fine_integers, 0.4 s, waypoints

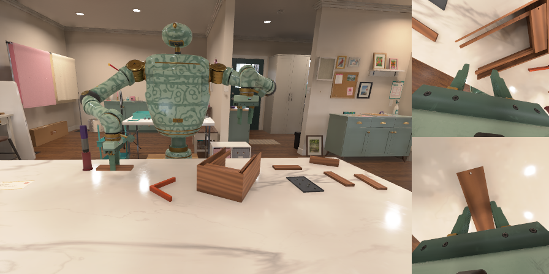R 449 -270 72, 0 -1 -100, 100 -4 0, 43. L 419 319 272, 0 -1 -100, 35 -94 0, 48. Base. Camera 1358 35 417, -97 11 -23, 10 99 2
44858,-27014,7159,22648,21742,-89,4268,41895,31891,27234,30882,5507,-76,4769,0,0,0

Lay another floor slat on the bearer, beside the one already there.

54255,-25017,19201,26873,16149,-33,3273,41893,31881,27240,30882,5510,-74,4769,1,7,0
